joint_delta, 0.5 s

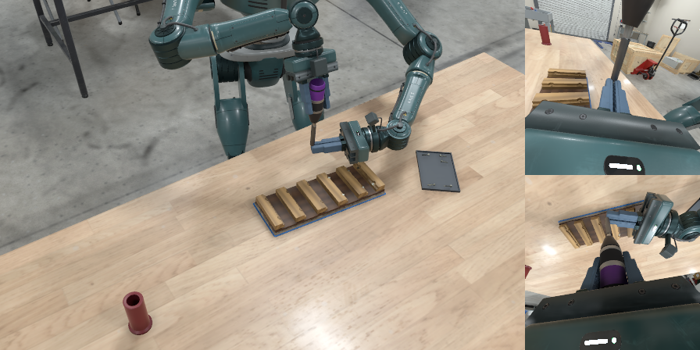R joints 84 18 -75 102 -115 95 -116, 487 0 230, 39 11 -91, -26 97 0, 36. L joints 49 32 -70 72 -29 57 -103, 483 9 98, -8 -99 -8, -100 8 -1, 2. Torso joints 357. Base. Camera 1403 -338 949, -70 16 -70, 22 98 1

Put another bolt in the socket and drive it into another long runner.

R503499501497504502498464 L499500501501502501499503 B500500500
